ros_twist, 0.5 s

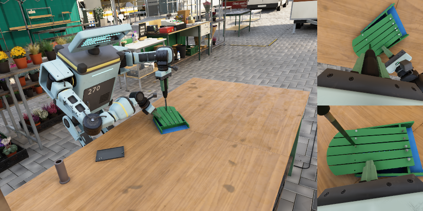R 458 142 807, 31 54 -78, 87 -50 0, 0. L 464 225 969, 0 0 -100, 0 -100 0, 32. Base. Camera 1285 -902 1484, -56 72 -41, 81 58 -9

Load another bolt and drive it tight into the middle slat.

right_twist: {linear: {x: 0.000, y: 0.000, z: 0.000}, angular: {x: 0.00, y: 0.00, z: 0.00}}
right_gripper: {position: 0.000}
left_twist: {linear: {x: -0.001, y: 0.000, z: -0.007}, angular: {x: 0.00, y: 0.00, z: 0.00}}
left_gripper: {position: 0.000}
cmd_vel: {linear: {x: 0.000, y: 0.000}, angular: {z: 0.000}}
